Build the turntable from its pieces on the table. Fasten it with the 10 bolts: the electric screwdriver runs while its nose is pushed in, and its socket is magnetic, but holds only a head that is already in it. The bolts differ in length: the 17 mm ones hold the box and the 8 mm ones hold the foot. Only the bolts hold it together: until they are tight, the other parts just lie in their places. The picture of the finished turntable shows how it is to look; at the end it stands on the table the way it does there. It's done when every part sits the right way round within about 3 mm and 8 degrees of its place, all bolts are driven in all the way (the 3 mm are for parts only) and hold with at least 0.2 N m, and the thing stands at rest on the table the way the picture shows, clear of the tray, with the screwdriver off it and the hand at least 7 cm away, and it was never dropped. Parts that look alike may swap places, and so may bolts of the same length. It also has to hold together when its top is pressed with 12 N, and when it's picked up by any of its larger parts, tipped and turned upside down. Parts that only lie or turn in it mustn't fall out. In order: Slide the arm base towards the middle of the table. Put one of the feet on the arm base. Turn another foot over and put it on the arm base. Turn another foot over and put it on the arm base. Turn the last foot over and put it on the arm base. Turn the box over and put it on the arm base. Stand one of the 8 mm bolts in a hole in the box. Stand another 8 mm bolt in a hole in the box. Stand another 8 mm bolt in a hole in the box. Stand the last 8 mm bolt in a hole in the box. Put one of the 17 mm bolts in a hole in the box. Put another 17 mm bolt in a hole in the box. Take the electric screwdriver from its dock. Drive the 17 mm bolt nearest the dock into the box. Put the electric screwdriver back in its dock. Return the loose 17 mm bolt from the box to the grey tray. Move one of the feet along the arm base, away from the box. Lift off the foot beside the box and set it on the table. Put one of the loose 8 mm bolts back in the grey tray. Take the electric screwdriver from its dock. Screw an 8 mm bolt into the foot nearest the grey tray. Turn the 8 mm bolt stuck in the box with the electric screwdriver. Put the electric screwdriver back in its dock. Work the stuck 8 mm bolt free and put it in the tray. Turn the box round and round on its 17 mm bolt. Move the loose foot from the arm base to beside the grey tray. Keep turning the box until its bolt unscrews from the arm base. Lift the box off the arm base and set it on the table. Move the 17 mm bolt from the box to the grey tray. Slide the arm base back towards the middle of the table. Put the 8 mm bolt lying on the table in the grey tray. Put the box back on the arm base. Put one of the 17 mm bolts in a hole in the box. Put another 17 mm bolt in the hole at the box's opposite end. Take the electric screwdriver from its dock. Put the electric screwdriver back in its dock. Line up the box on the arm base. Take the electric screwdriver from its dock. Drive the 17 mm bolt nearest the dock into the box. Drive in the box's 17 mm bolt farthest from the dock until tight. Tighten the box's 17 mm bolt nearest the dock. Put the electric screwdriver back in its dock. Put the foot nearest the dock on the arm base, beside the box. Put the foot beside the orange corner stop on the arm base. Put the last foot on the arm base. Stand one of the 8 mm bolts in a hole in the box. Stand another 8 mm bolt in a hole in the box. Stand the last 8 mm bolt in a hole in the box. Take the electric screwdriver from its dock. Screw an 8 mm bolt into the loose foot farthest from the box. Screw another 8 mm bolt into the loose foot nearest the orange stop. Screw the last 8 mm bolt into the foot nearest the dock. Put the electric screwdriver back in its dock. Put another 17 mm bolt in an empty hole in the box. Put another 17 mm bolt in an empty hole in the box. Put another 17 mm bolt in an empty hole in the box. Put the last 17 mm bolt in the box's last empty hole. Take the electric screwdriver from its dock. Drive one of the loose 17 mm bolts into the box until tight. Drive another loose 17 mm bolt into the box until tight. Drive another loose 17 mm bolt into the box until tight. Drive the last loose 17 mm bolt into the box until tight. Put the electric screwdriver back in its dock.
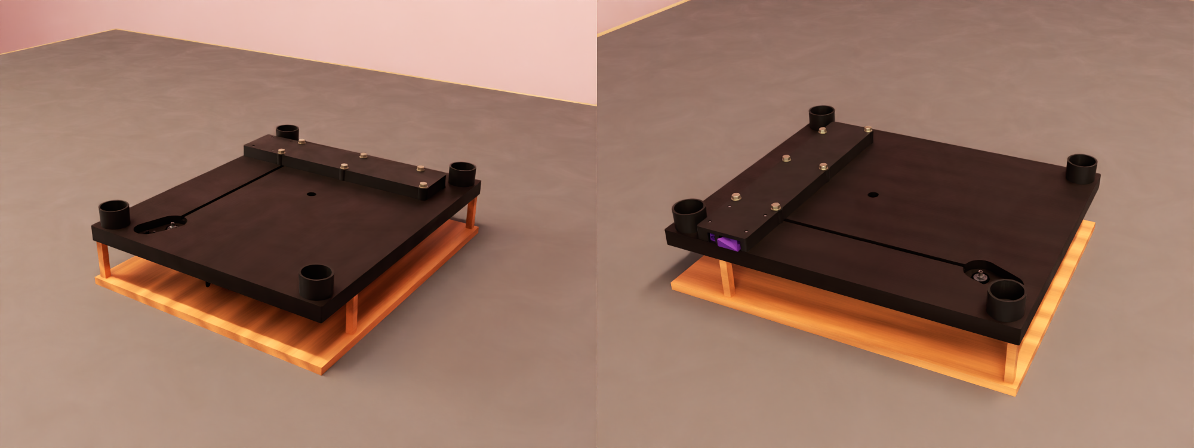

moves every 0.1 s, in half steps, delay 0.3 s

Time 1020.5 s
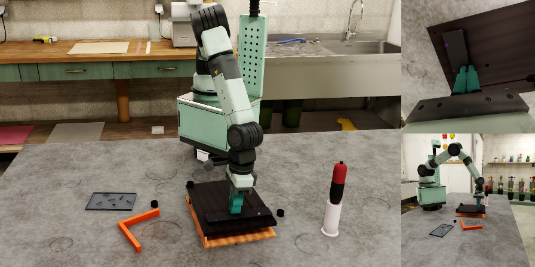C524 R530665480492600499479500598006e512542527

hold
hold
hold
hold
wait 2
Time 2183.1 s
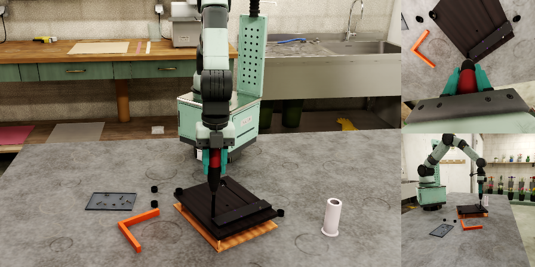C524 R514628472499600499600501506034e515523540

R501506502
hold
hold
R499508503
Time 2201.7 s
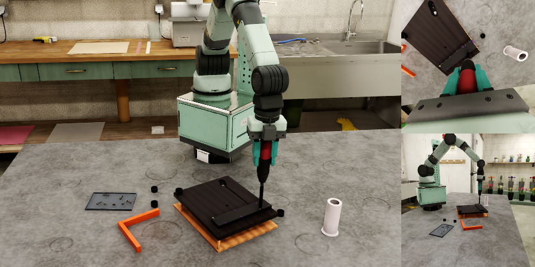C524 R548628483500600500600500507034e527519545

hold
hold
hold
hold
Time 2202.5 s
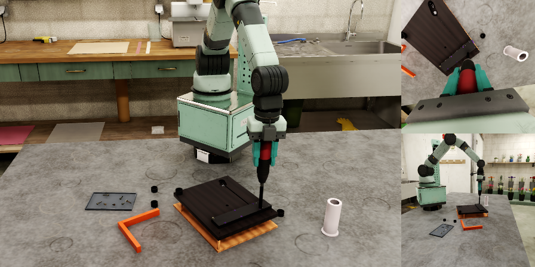C524 R548628483500600500600500507034e527519544

hold
R500498500
R498502501502500499500
R497508502501500497500
R497510502
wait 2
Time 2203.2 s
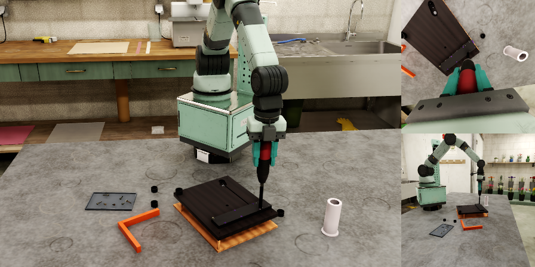C524 R548628483501600500600499507034e526520544

hold
hold
hold
hold
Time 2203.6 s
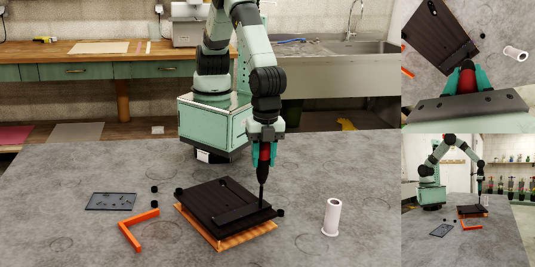C524 R548628483501600500600499507034e526520544

hold
R501508502
hold
hold
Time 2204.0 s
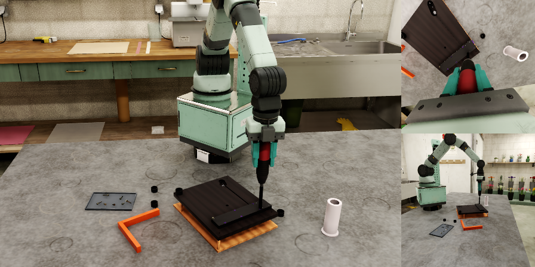C524 R548628483501600500600499507034e526520544

hold
hold
hold
hold
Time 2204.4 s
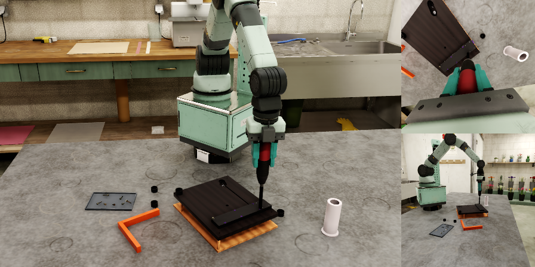C524 R548628483501600500600499507034e526520544

hold
hold
hold
hold
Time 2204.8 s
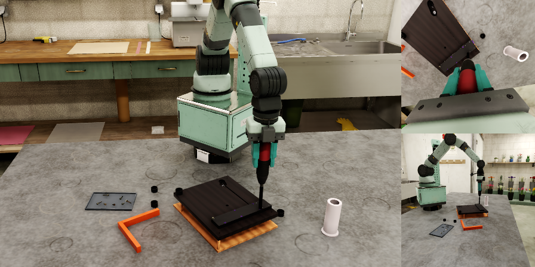C524 R548629483501600500600499507034e526520544

hold
R499508503
hold
hold
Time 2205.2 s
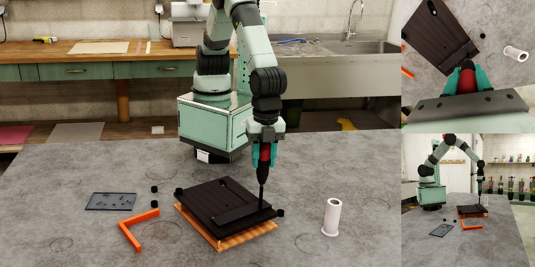C524 R548629483501600500600499507034e526520544

hold
hold
hold
hold
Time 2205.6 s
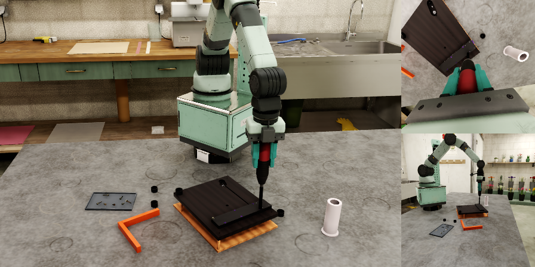C524 R548629483501600500600499507034e526520544

hold
hold
hold
hold
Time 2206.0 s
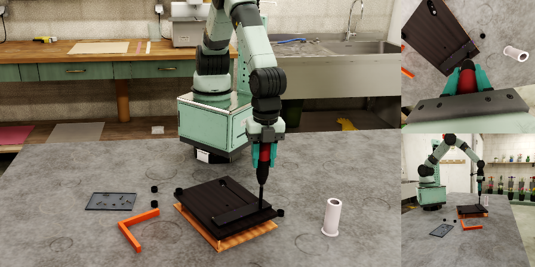C524 R548629483501600500600499507034e526520544

hold
R500508500
hold
hold
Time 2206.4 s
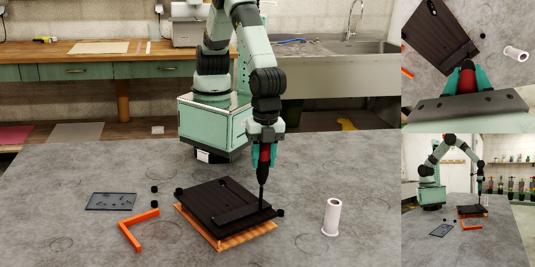C524 R548629483501600500600499507034e526520544

R499506503
hold
hold
hold
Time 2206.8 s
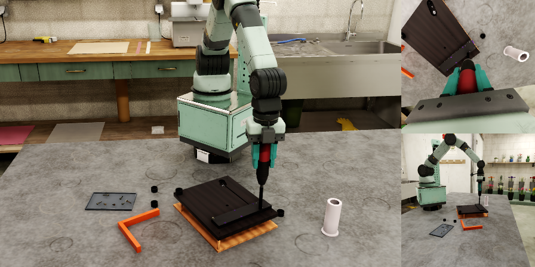C524 R548629483501600500600499507034e526520544

hold
hold
hold
hold
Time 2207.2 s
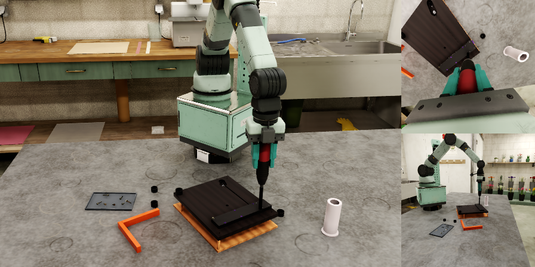C524 R548629483501600500600499507034e526520544

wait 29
R500508500500496500500
R500498500
R500482500
R500476500500498500500
hold
hold
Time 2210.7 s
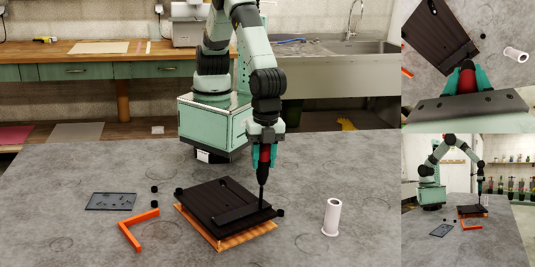C524 R548628483501600500600498508034e526520544

hold
hold
hold
hold
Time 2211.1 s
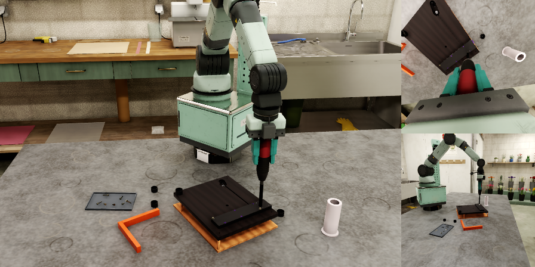C524 R548626483501600500600499509034e526519545

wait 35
R500492500
R500484500
R509472500
R523462496500496500500
R547458494500488500500
R576464489500480500500
R599472488498474501500
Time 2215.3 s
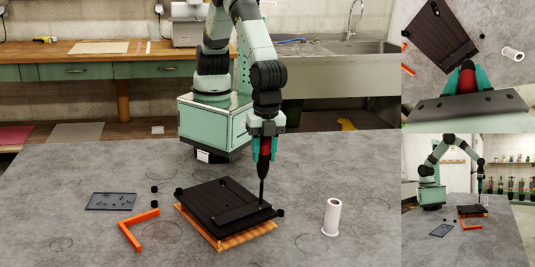C524 R549622483501600500600498509034e526517547

R608476488499470503500
R609478487498466501500
R610478484500466500500
R607478486500468500500
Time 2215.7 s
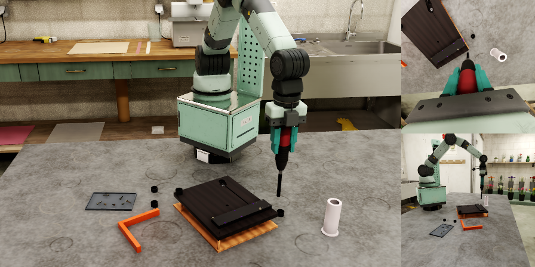C524 R565616481501600500597499524034e534520545

R601480487500474500500
R585488489500480500500
R562506492500486500500
R534514495
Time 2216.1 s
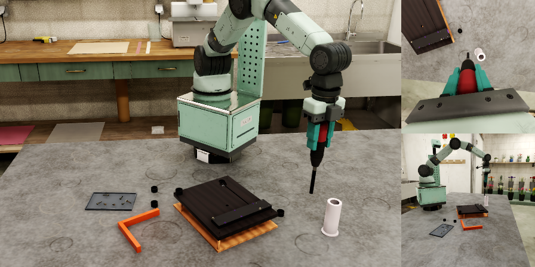C524 R588611478500600501589500546034e545529541

R515510498
hold
hold
hold
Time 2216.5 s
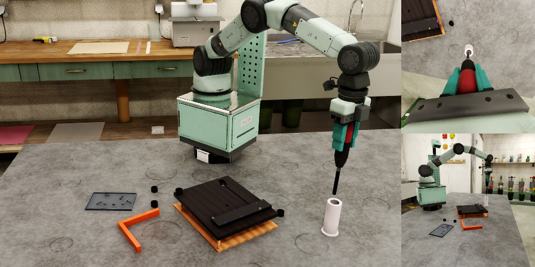C524 R599612476500600501584500554034e551535539

hold
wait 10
R500514500
R499548498
R499576498
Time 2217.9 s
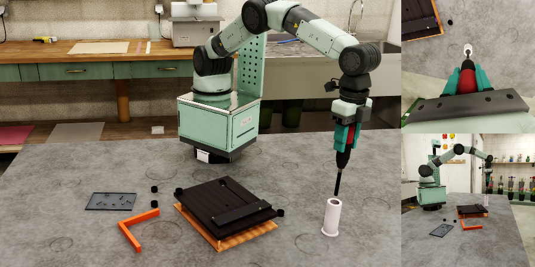C524 R599613476500600501585500553034e550535539

R500580500
R501576502
R500568500
R500558500
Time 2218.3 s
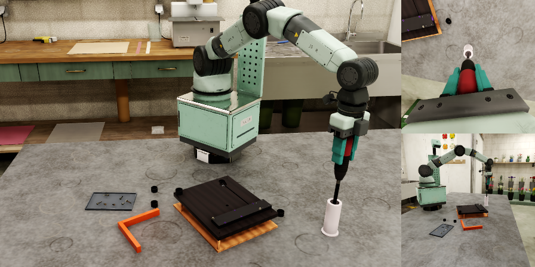C524 R599626476500600501585500553034e552540536

R501552502
R501538502
R500524500
R500510500
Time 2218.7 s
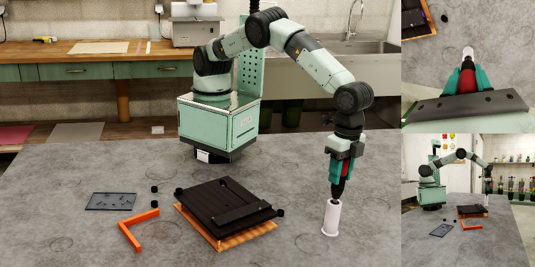C524 R599640476500600501585500553034e553545534

hold
hold
hold
hold
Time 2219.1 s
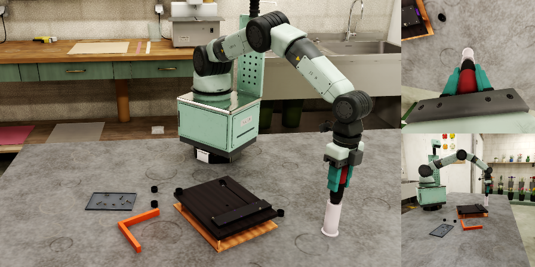C524 R599642476500600501585500553034e553547533

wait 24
R502500499499500498522
hold
hold
hold
R498498501
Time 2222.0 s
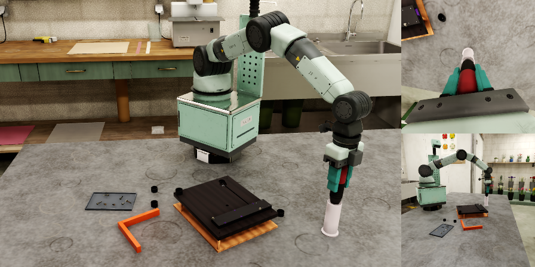C524 R599642476500600500585500553048e553547533

R500486500
R499470498
R500444500
R500422500
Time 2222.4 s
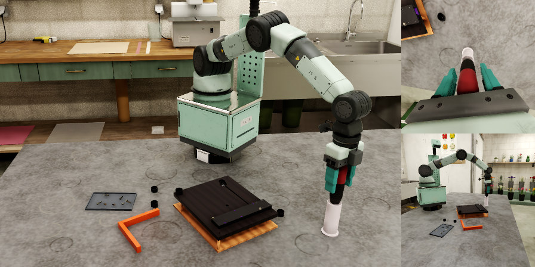C524 R599641476500600500585500553056e553546534

R502408499
R499414498
R500440500
R498460501
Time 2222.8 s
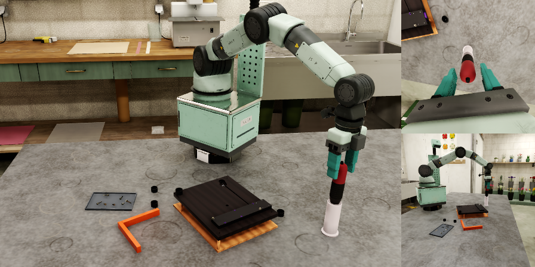C524 R599624476500600500585500553056e552540536

R493456504501498502500
R481444511500498500486
R457442526500498500500
R432456543500496500500
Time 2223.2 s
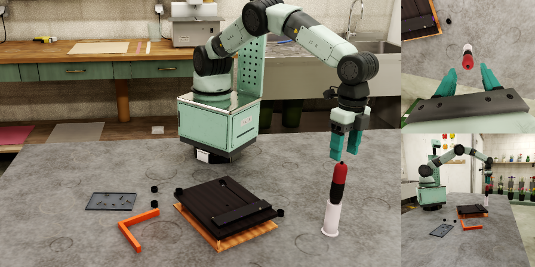C524 R598614477500600500584500554056e550536539

R416476554
R411504557501496502500
R421540551501494502500
R436568541501492502500
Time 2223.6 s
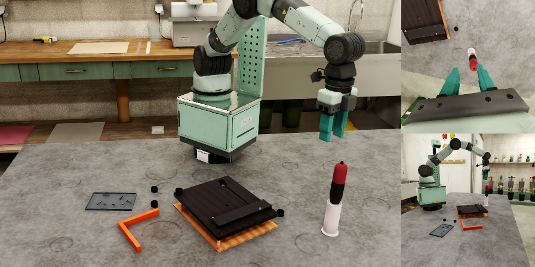C524 R586606484500600500583500556042e540521547

R454588528
R468598520502494499500
R480606514502494499500
R486608508500494500500
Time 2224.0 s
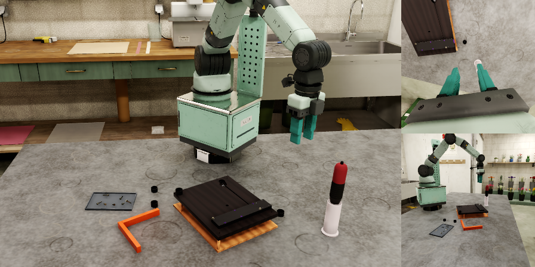C524 R572618493499600500581500559042e534516550

R492606507500494500500
R494606506500494500500
R496608505500494500500
R496606505
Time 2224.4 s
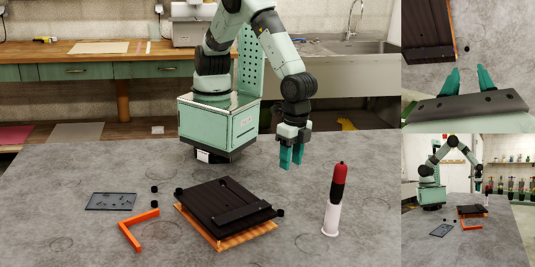C524 R569641495500600501578499563042e535524542

R495602503500496500500
R495590503
R497570502498498501500
R499552503
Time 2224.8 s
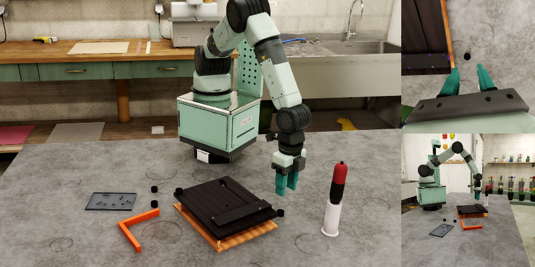C524 R568663496500600501576499565042e540538533

R500526500
hold
hold
R500500500
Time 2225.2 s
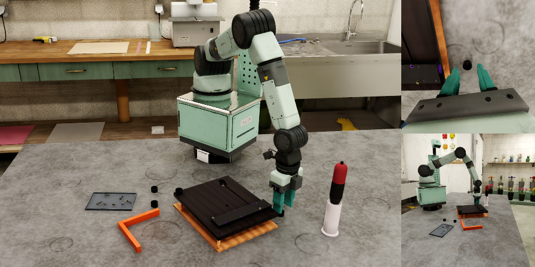C524 R568674496499600501575500566042e543545530

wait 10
R500500500500500500490
R500512500
R500524500
R500528500
R502522499
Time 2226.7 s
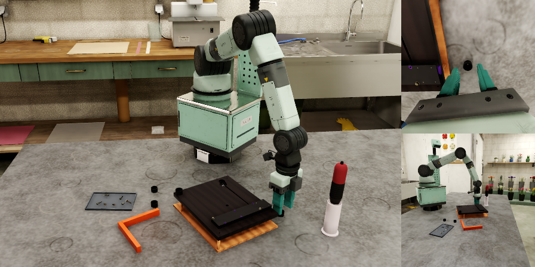C524 R568675496499600501575500566034e543546529

R502514499
R500508500
R500504500
hold
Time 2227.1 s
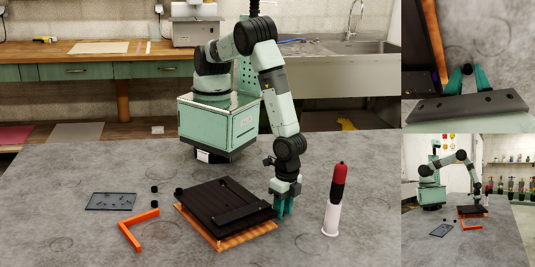C524 R568679496499600501575500566032e544550528

R500500500500500500468
hold
hold
hold
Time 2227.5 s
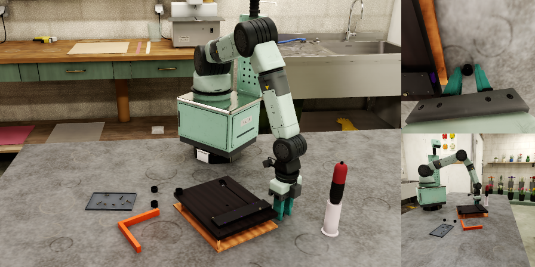C524 R568680496499600501575500566031e544550528

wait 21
R500492500
R500480500
R502462499
R501446497
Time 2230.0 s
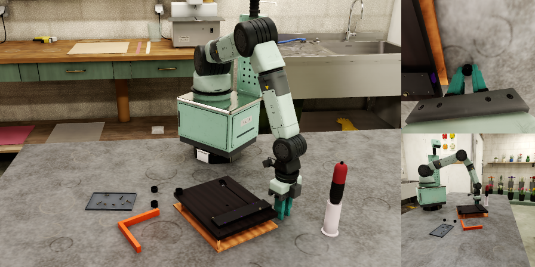C524 R568680496499600501575500566022e544550528

R498426497
R493412492
R487406485
R481414474502498499500
